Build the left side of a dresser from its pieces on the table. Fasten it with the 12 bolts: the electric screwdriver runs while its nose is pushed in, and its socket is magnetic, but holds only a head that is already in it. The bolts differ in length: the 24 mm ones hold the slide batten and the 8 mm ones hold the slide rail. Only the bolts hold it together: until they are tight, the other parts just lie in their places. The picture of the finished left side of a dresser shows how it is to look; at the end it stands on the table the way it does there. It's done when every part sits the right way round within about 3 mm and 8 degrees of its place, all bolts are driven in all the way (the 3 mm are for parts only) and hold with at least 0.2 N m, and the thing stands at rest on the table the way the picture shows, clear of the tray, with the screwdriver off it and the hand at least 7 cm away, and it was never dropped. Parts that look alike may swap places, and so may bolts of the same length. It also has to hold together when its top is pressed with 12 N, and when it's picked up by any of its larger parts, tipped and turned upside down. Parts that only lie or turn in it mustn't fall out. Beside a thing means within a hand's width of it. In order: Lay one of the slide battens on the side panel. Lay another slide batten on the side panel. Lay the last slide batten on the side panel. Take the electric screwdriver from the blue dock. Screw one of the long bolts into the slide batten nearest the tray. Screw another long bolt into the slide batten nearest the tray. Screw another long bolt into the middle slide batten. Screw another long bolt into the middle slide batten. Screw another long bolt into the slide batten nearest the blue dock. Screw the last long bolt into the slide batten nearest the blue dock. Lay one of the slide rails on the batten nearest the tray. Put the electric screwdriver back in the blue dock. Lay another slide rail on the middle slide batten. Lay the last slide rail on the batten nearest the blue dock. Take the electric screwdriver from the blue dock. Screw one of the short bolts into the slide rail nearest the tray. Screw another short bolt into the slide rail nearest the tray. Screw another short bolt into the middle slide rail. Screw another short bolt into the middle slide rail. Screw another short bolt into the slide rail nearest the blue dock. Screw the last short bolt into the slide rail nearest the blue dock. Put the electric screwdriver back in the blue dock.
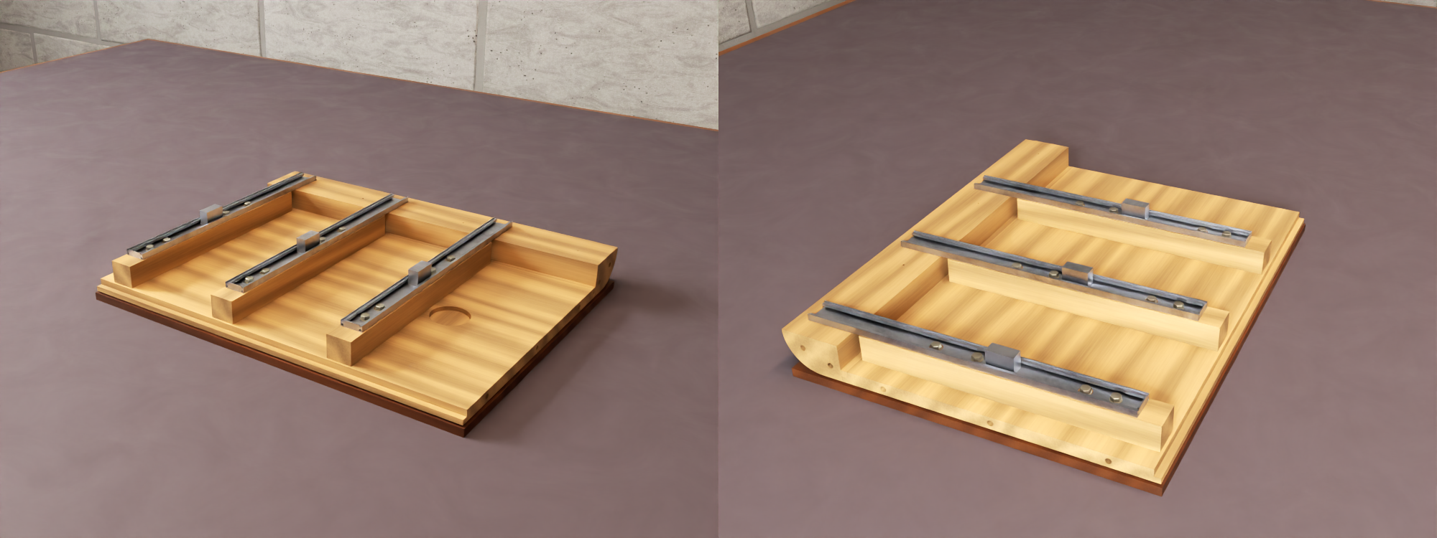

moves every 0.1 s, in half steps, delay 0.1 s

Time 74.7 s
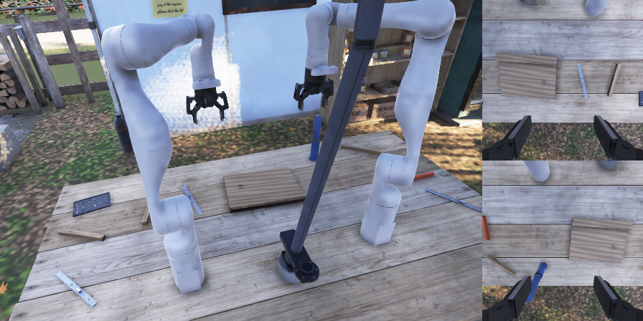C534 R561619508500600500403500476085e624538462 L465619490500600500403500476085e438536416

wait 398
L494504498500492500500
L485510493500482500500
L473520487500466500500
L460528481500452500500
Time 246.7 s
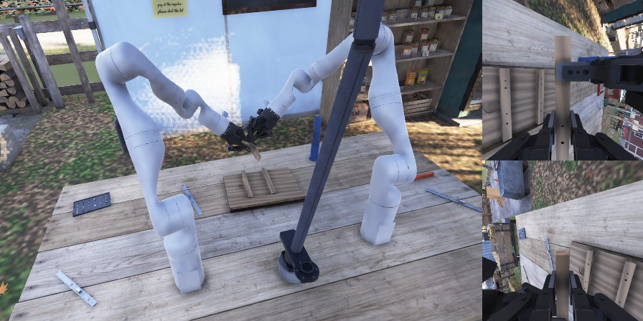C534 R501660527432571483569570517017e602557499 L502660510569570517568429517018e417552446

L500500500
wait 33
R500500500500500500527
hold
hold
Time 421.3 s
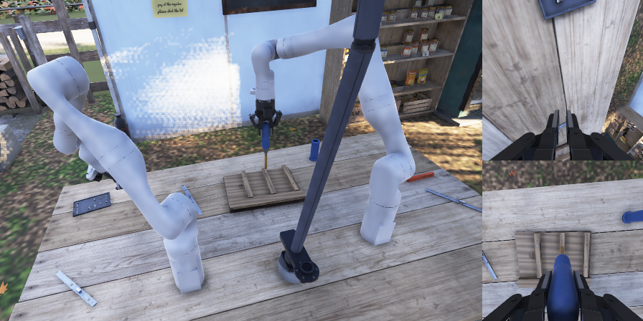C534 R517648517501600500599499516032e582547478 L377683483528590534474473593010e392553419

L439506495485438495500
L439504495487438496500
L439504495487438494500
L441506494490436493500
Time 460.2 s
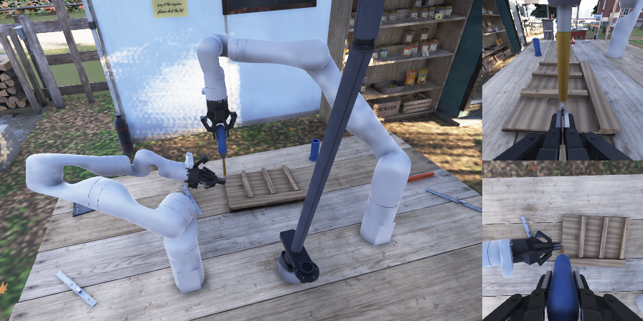C534 R474637491501600501598499521032e550560473 L470688490587545518521499402002e349622424

R501510498 L500498500
R501506498
R500504500500496500500
R500500500498492499500
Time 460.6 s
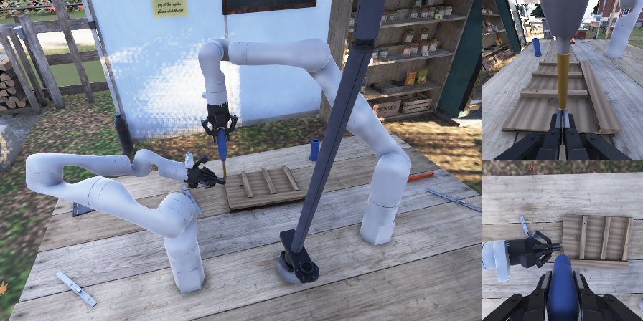C534 R474639491501600501598499521032e550560473 L470688490587545518521499402002e349622424

R500500500498496499500 L500500500
R500498500500506500500
hold
hold
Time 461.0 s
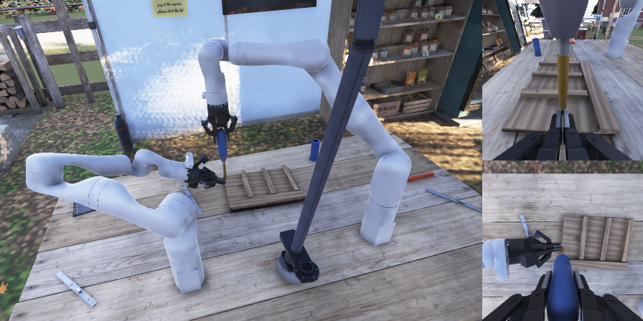C534 R474639491501600501598499521032e550561473 L470688490587546518521499402002e349622424

hold
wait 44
L500500500500500500514
L500500500500500500508
hold
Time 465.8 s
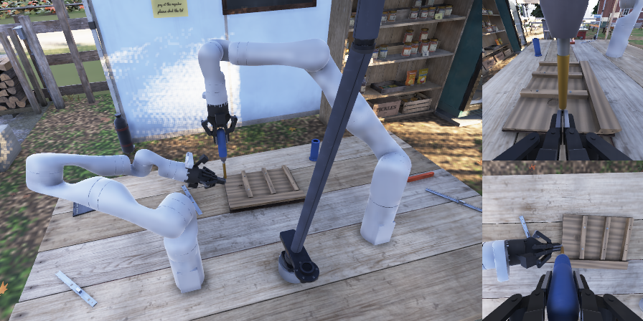C534 R474639491501600501598499521032e550561473 L470688490587545518521499402015e349622424

hold
hold
hold
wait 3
L492500500
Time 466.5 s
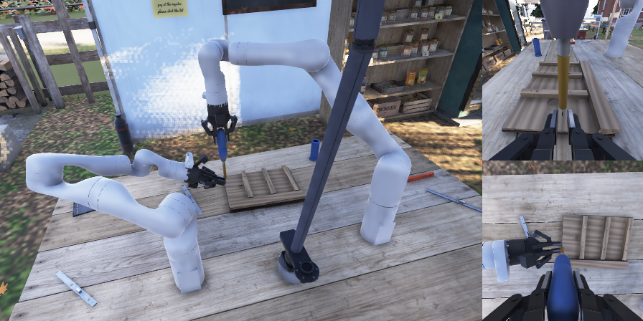C534 R474639491501600501598499521032e550561473 L470688490587545518521499402014e349622424

L480500496
L460498494
L445496489497500501500
L425496491490496505500
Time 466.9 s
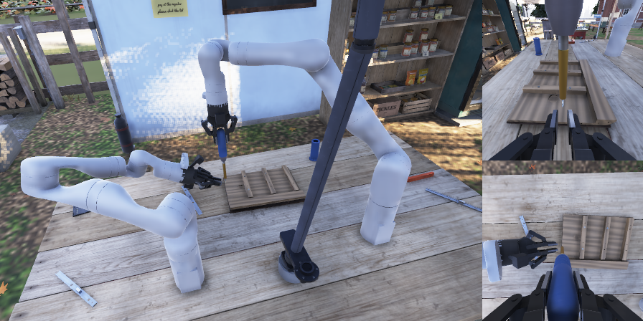C534 R474639491501600500598499521032e550561473 L462688489587546518521499402014e347622417

L414496494481492509500
L402494499472488510500
L400492498467486513500
R508498500 L398492497464484516500
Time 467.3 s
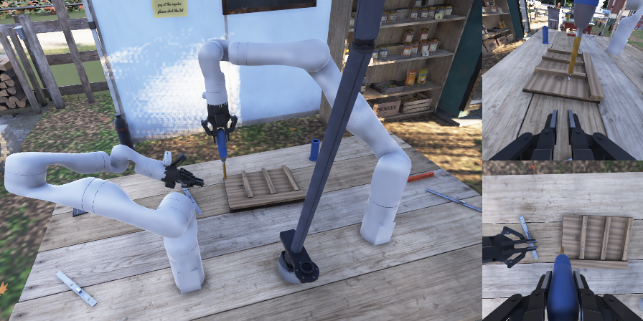C534 R474639491501600501598499521032e550561473 L442686488582555516530483406014e348608409

R521496500 L399490495461482517495
R541492502 L397490495461480517500
R565490506 L397492493464480516500
R586492508 L397494493465480516500
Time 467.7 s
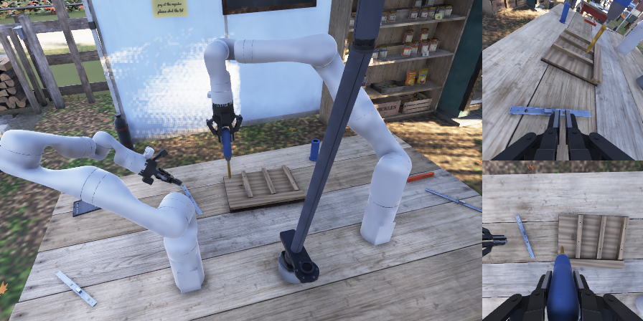C534 R482639491501600501598499521032e558555473 L420684486572568511546463419008e355592408

R596492507 L398494497467480519500
R599496504 L398494499466478521500e528460525
R599500504 L398496497466476521500
R597506505 L397498495469476520500
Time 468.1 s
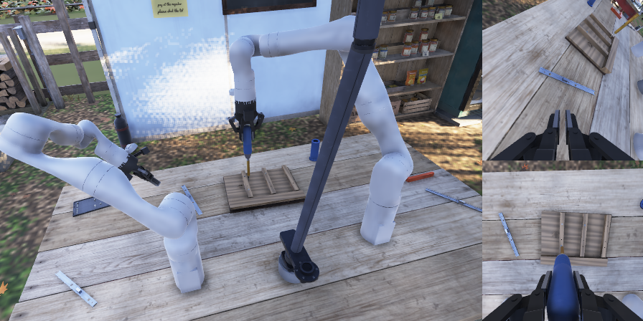C534 R503639493500600501598500521032e577544468 L398683485561579504564454439008e360583412

R594512507 L399500495471476520500
R580522506 L397502495470474522500
R553530504 L394504496470472522500
R527532500 L394504496472472523500
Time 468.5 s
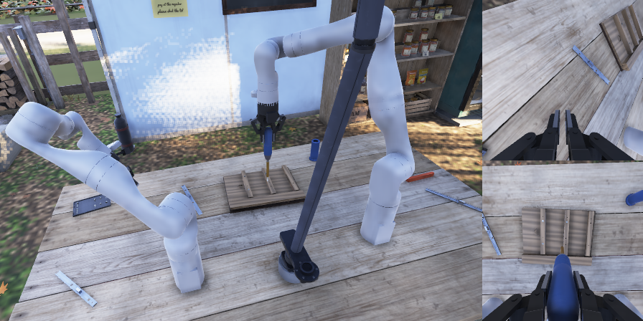C534 R520644494500600500598500521032e588539464 L375683484549587497581454464008e364581419

R512530502 L396506497474472523500
R505520504 L398508497475472526500
L397512495477472526500
L396512497479472527500e500528540
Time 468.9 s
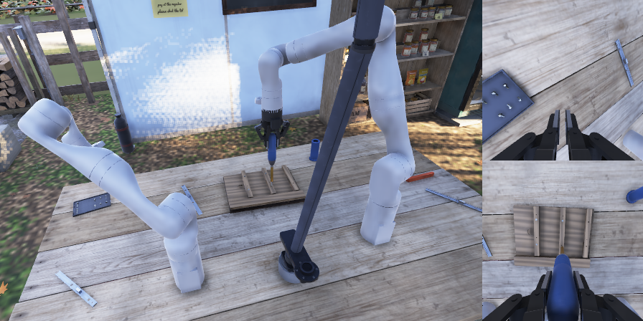C534 R522648494501600500598499521032e588540464 L353684483535593490593464490008e366583428

L394512496479470527500
L395512501481470528500
L394516502481470528500
L401520502483470526500
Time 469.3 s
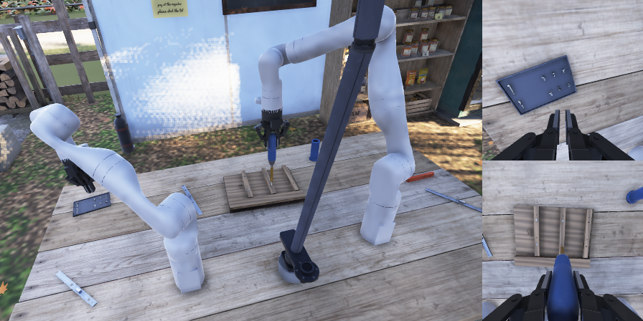C534 R522648494501600501598499521032e588540464 L328687482519597482597485519008e365593438

L410522501484474524500
L425528499488480519500
L451542501491488514500
L475552500495494509500
